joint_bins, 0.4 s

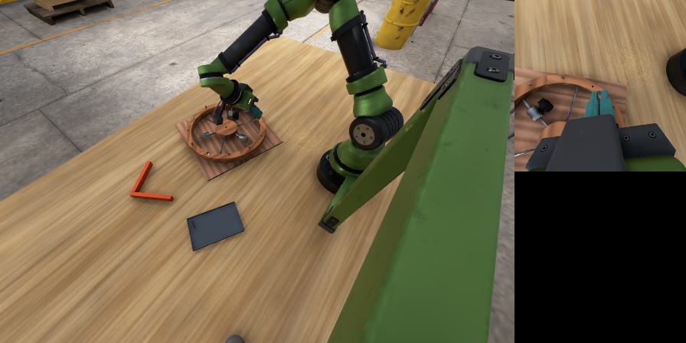R joints 19 42 54 104 -88 113 107, 345 27 105, -23 -57 -79, -97 6 24, 6. Camera 23 444 534, 34 -44 -83, -79 -61 0

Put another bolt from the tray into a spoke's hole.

136 133 127 120 132 129 175 14
